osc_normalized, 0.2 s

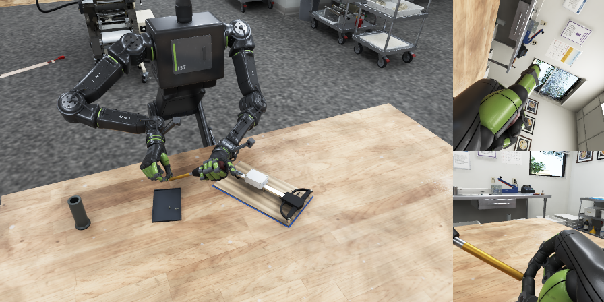R 547 -239 109, 71 21 -67, 61 -67 43, 0, tips 18 42 106, 19 54 108, 7 45 63, -10 43 56, -22 41 51. L 655 -134 252, 29 -57 76, -88 16 45, 0, tips 67 -94 79, 22 -38 74, 5 -31 65, -11 -30 64, -28 -43 75. Base. Camera 1402 -387 907, -73 30 -62, 38 93 1

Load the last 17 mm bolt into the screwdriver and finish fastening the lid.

[-0.012, -0.017, -0.011, -0.002, -0.010, -0.003, 1.00, 0.000, 0.000, 0.000, 0.000, 0.000, 0.000, 0.000, 0.000, 0.000, 0.000, 0.000, 0.000, 0.000, 0.000, 0.000, 0.000, 0.000, 0.000, 0.000, 0.000, 0.000, 1.00, 0.000, 0.000, 0.000, 0.000, 0.000, 0.000, 0.000, 0.000, 0.000, 0.000, 0.000, 0.000, 0.000, 0.000, 0.000, 0.000, 0.000, 0.000]
